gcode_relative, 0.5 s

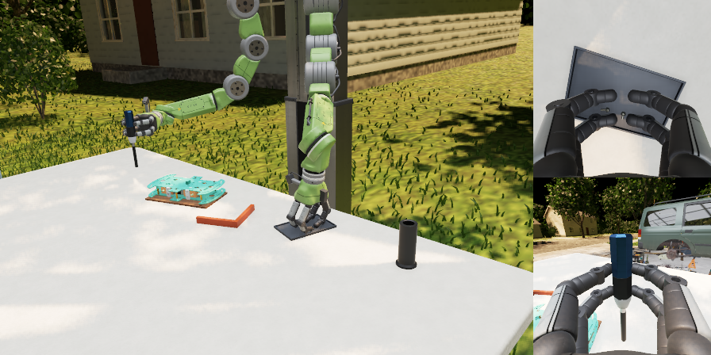R 592 -234 222, 84 54 1, 54 -84 1, 21, tips 19 -18 145, 18 18 144, -18 18 145, -18 -18 144. L 439 445 3, 0 -16 -99, -100 -2 0, 13, tips 18 14 131, 18 -15 131, -18 -14 130, -18 14 130. Base. Camera 1262 1208 550, -63 -70 -33, -73 68 -5

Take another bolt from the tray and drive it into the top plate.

T1 G91 G1 X0.2 Y-1.0 Z-0.4 A0.0 B0.0 C0.0 S5.8
T2 G91 G1 X-1.1 Y-0.9 Z-3.4 A-0.1 B-0.2 C-0.5 S10.7
T2 M100 (thumb) 0.0 -1.5 -0.2
T2 M100 (index) 0.0 1.3 -0.5
T2 M100 (middle) 0.0 0.2 0.3
T2 M100 (ring) 0.0 0.9 0.9
